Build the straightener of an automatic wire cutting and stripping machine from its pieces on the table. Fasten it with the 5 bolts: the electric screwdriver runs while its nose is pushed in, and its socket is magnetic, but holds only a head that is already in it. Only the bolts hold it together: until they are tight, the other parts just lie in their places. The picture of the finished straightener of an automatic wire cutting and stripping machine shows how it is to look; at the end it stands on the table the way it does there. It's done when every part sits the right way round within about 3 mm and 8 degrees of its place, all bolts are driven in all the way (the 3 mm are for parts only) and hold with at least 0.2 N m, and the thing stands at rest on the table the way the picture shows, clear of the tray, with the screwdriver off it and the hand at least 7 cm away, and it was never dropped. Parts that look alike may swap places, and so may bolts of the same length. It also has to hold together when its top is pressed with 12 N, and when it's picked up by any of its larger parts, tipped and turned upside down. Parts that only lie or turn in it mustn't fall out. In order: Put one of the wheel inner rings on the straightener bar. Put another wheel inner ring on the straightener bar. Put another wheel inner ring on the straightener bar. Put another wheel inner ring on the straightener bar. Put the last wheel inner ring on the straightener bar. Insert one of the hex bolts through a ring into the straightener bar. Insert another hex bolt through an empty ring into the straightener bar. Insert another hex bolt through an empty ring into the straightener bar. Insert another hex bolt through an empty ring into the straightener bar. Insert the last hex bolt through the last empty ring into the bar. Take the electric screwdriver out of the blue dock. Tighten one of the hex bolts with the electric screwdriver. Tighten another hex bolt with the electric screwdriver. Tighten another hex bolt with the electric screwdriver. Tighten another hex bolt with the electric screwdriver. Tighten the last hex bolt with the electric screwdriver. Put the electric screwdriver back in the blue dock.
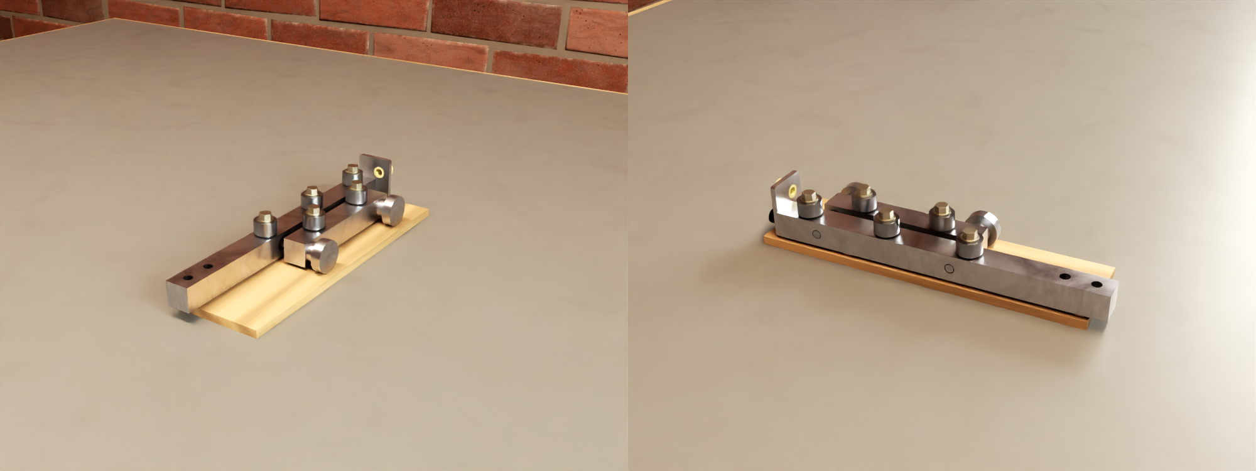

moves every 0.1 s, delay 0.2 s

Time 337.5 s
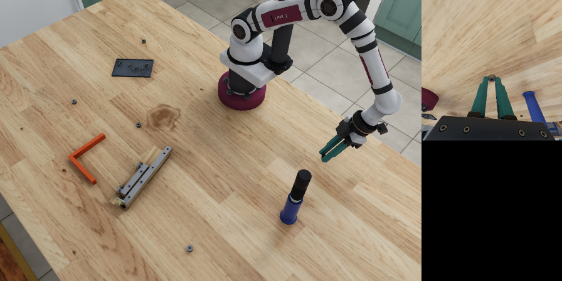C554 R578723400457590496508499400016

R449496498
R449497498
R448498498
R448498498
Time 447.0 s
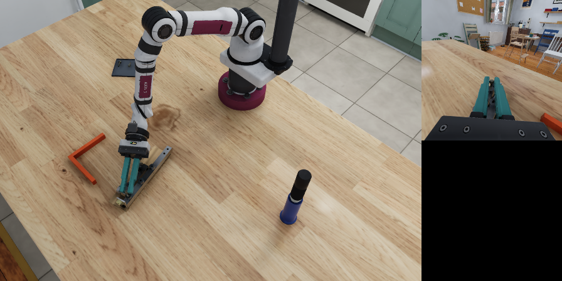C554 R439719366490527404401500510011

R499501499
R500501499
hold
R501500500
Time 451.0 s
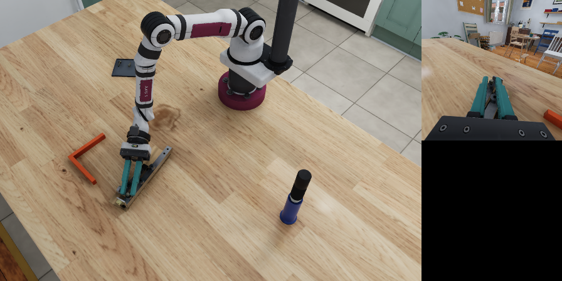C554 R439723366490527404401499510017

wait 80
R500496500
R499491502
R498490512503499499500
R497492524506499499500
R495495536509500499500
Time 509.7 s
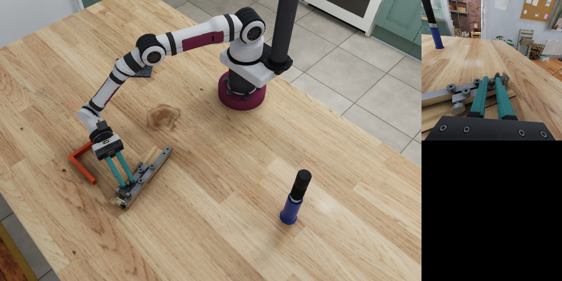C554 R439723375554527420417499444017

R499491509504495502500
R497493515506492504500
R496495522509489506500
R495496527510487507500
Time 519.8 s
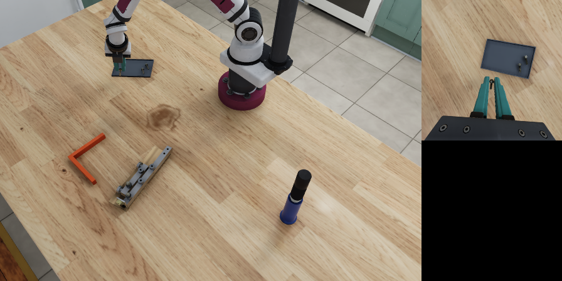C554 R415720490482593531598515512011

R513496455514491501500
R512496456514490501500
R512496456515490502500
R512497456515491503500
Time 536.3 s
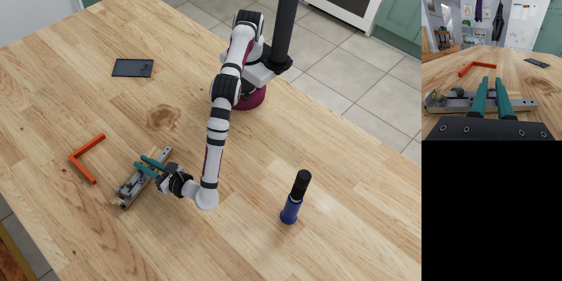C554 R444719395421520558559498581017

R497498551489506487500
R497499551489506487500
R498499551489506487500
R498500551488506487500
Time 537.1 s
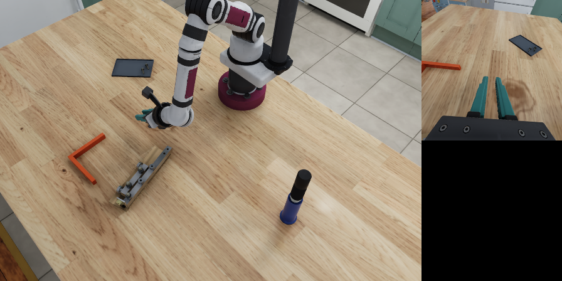C554 R440718439445565552568499573017

R496501548487505488500
R497502548488505489500
R497502546488505490500
R496502544488504490500
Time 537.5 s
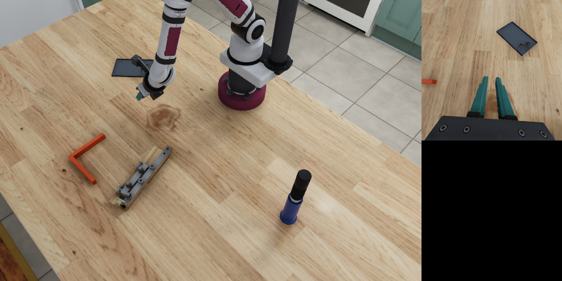C554 R438719460462583541573499568017

R496501540490503492500
R496501534492503494500
R495501530493503494500
R495501528493502494500
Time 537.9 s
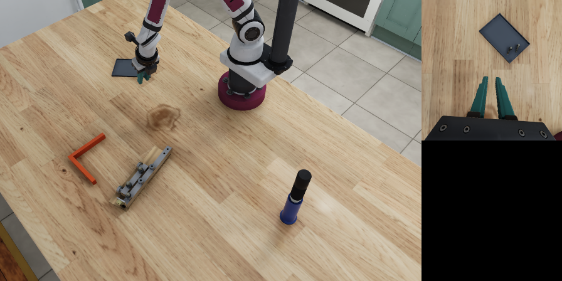C554 R437720479478594527577500564017

R495502528493502495500
R496503530493503495500
R497505532492503494500
R496507535491502494500
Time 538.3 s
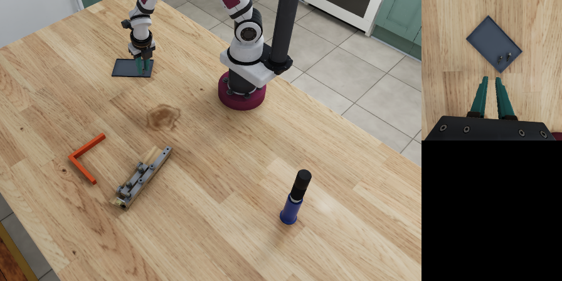C554 R435721492487598517579500561017

R496510535491502494500
R498513531493503495500
R499514522495502496500
R499515511497501498500
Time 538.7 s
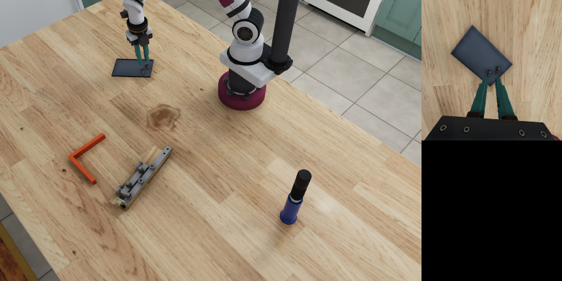C554 R434724507498600503582500558017

R500512504
hold
hold
R499500500500500500500
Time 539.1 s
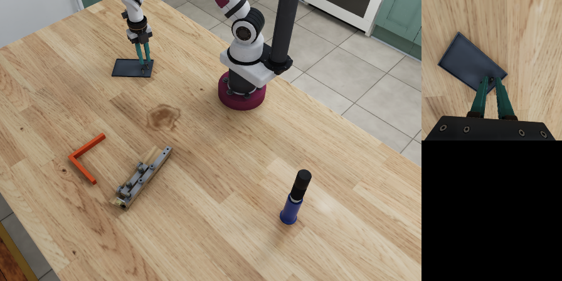C554 R433730513502600497583500556017

hold
R500500500
hold
hold
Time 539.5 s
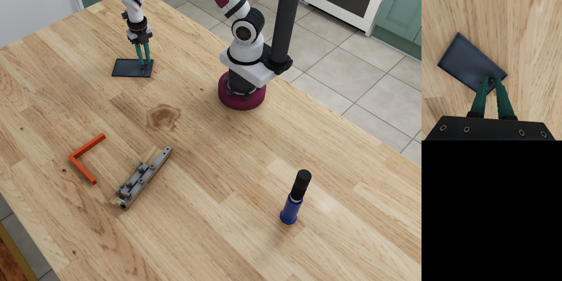C554 R433730513502600497583500556017

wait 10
R500503500
R500507500
R500508500
R500508500500500500490
R500505500
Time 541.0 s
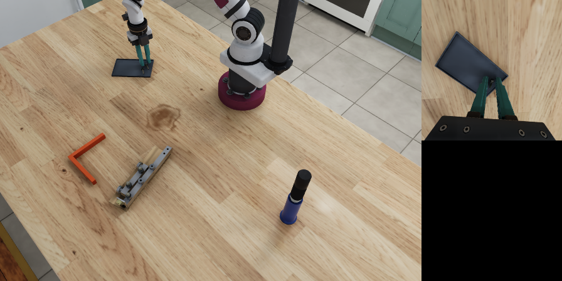C554 R433732513502600497583500556017

hold
hold
hold
hold
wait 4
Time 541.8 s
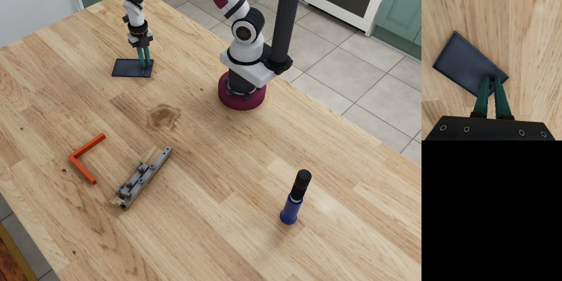C554 R433734513502600497583500556011

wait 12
R500497500
R500493500
R501488495502500501500
R502483488505500502500
R504482478507499503500
R504483469509498504500
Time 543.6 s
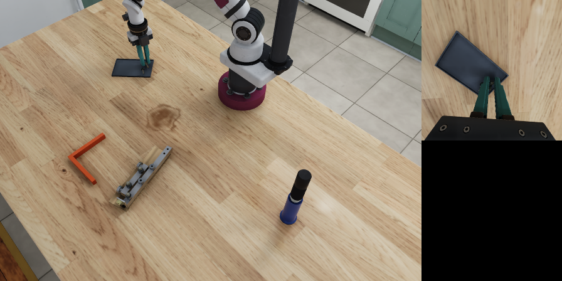C554 R433731512501600499583500556011

R505487466510498505500
R505491467509498505500
R505493469508499504500
R505494471508499504500
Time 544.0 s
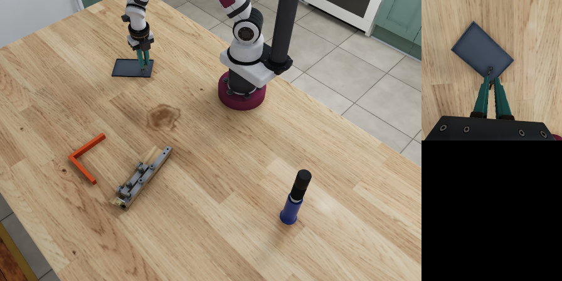C554 R435723500493599513582498558011

R505495471508499505500
R505496469508498505500
R506496464510498506500
R507495458512498507500
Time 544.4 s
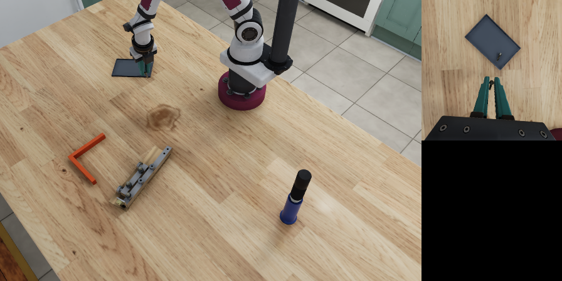C554 R437720487485596525581497559011

R507494455513497508500
R506494453514497508500
R506495453514497508500
R507496453513497508500
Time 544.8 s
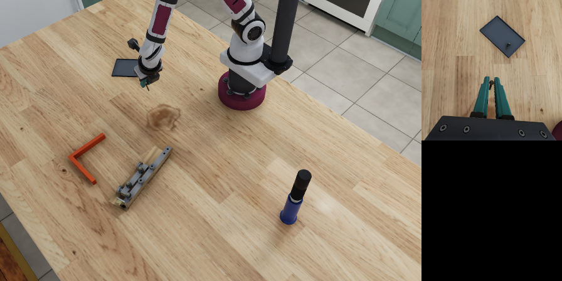C554 R440718469473587541579496561011

R507496452514497509500
R506496451514496509500
R507497451514496509500
R508498450514497509500
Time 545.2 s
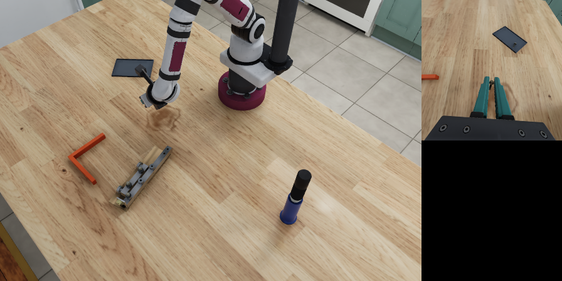C554 R444715448459572557577493563011

R508498450513496509500
R509499450513496509500
R508499449513496509500
R507499450513496509500
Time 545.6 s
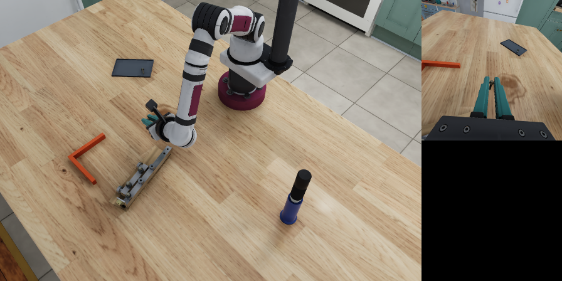C554 R447713426447552567575491566011

R506501454512496509500
R505504459510496508500
R504506469508497505500
R502508479506498504500
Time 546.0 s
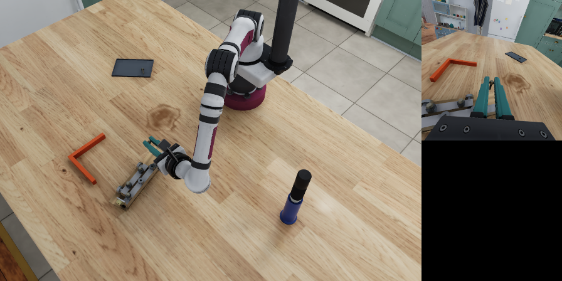C554 R451712404438530572573489568011

R501509488
R500509495
R500508500
R500506500
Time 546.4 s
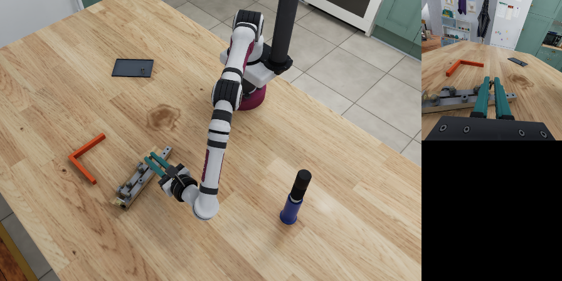C554 R452715393434520572572489569011

R500504500
hold
R500501500500499500500
hold
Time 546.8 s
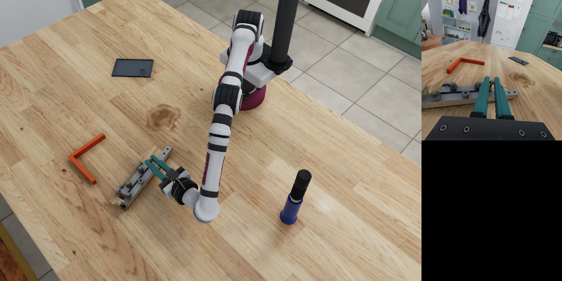C554 R452717393434520572572488569011

R500500500
hold
hold
hold
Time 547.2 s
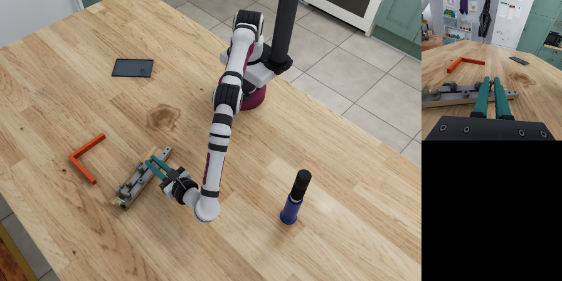C554 R452717393433520572571488569011

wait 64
R500501501
R500503501
R500503500
R500502500
hold
R500501500
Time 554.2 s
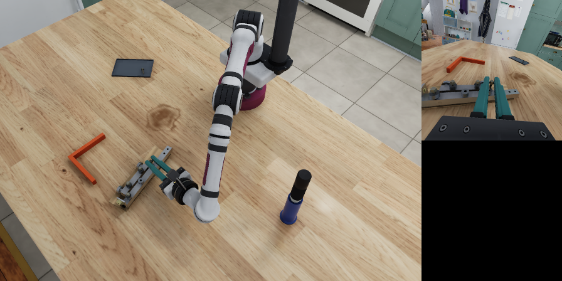C554 R452718393433520572571488569011

hold
hold
hold
R500501501
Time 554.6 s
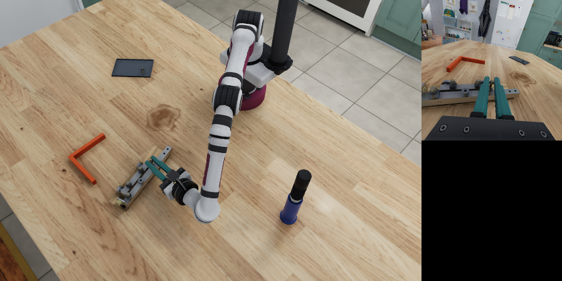C554 R452719393433520572571488569011

hold
R499500500
R499500499
R500501499
R501502500
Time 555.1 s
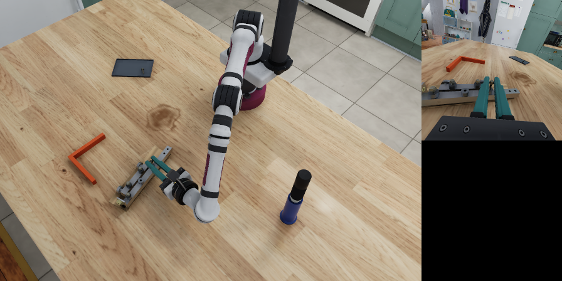C554 R452719394433520572571488569011

R501504500
R501505500
R500505500
R500504500
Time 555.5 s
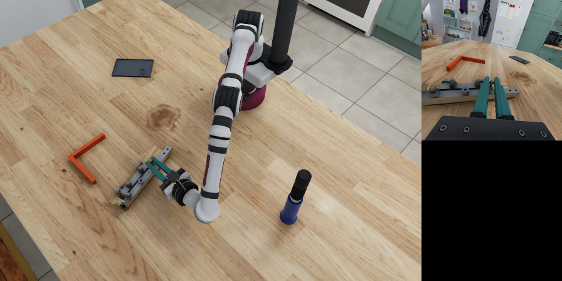C554 R452720393433520572571488569011

R500503500
R500502500
hold
R500501500
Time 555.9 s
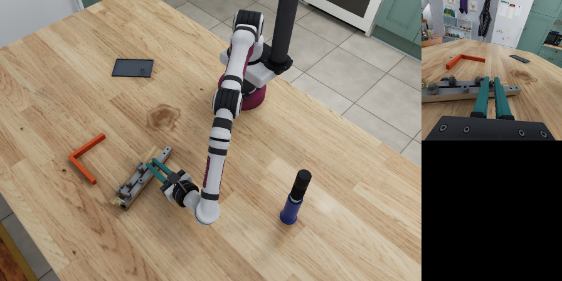C554 R452722393433520572571488569011

R500501500
R500501500
hold
hold
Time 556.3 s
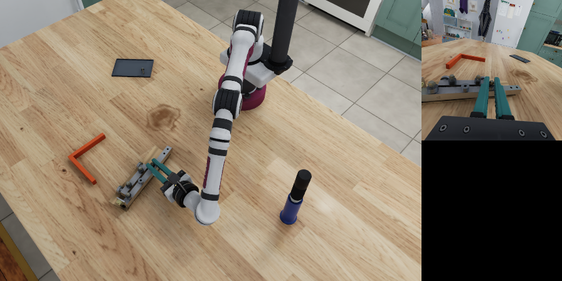C554 R452722394433520572571488569011

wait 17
R500500500500500500515
R500501500500500500506
hold
hold
hold
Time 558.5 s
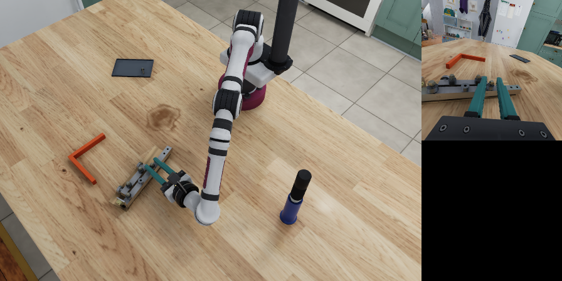C554 R452723393433520572571488569021

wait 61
R500499500
R500496500
R500492500
R499491506499501499500
R497491514497503497500
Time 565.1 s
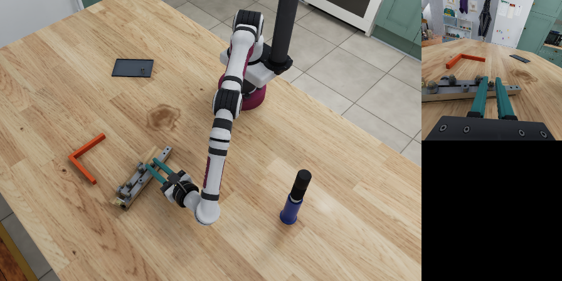C554 R452722393433520572571488569017

R494492527494504495500
R492494540491506494500
R492496548489508492500
R493497549488508491500
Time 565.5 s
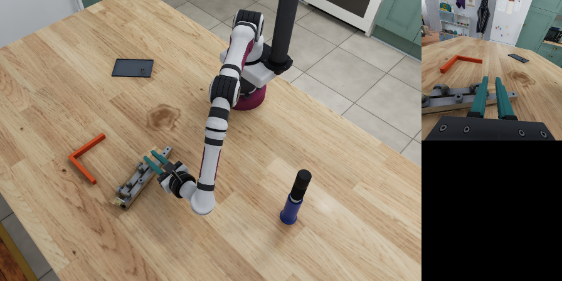C554 R451718400436526572572489568017

R493498549487508492500
R492499549487509492500
R492499548486509492500
R493499548486508492500
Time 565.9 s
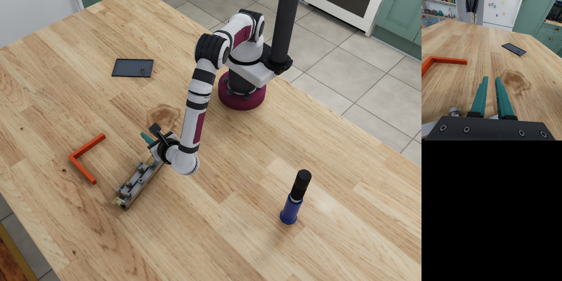C554 R447717421448546572578491562017

R493499548486508492500
R493499548486508493500
R492499548486508493500
R492500548486508493500
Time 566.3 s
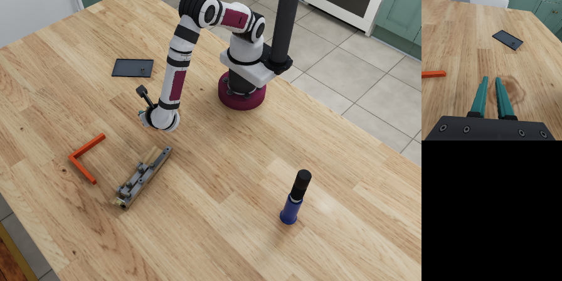C554 R443717443463567565584493554017

R491502548486507494500
R491504548485507495500
R492504547486507496500
R492504545486506496500
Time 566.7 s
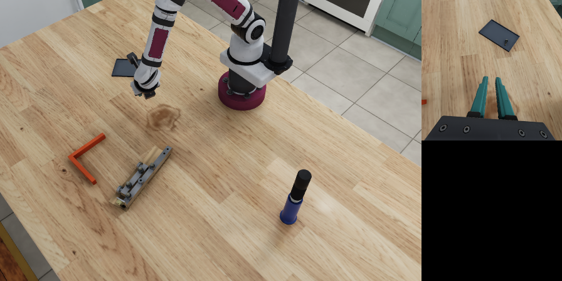C554 R439718464478583552589495546017

R492504545486506496500
R491505546487506497500
R491506545488505497500
R491508542489505497500
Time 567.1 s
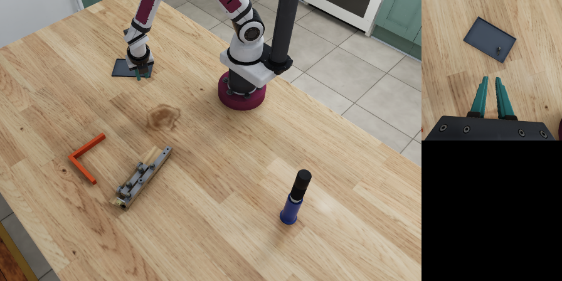C554 R436720484490594533593497538017

R493510535490504498500
R494512529492503499500
R496514519495502500500
R498515509497501500500
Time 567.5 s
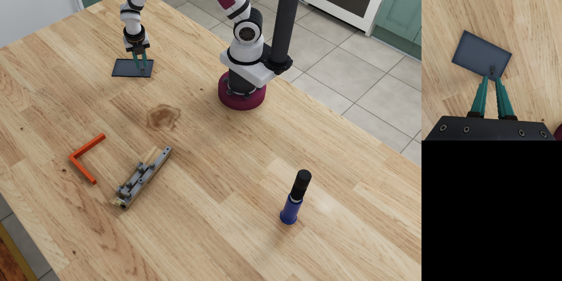C554 R432724501497599516595498531017

R499510503499501500500
hold
hold
hold
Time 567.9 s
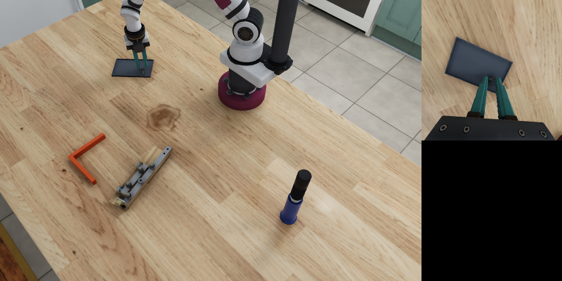C554 R431729506498599510596499528017

hold
hold
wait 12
R499504501
R499509501
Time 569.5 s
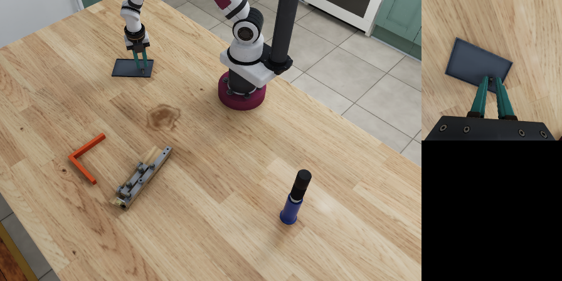C554 R431729507498599510596499528017

R499510501
R500509500500500500490
R500505500
hold
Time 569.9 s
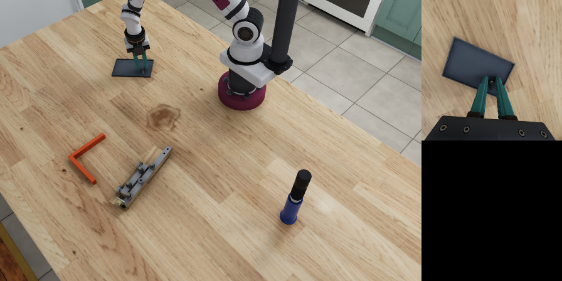C554 R431733507498599510596499528017

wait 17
R501500500
R500496500
R500490499501499500500
R501482494503498501500
R502477486507496502500
